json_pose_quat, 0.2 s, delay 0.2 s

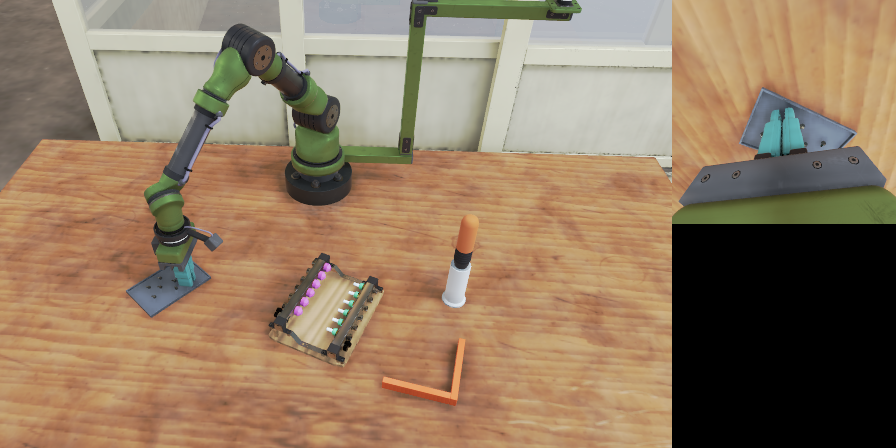R 349 -252 15, 0 0 -100, 100 -7 0, 6. Camera 1109 109 884, -74 -4 -68, -6 100 0
{"arm": {"position": [0.349, -0.252, 0.015], "rotation": [0.001, -0.731, -0.683, -0.001], "gripper": 0.006}}

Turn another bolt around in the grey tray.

{"arm": {"position": [0.349, -0.252, 0.025], "rotation": [0.001, -0.728, -0.686, -0.001], "gripper": 0.000}}
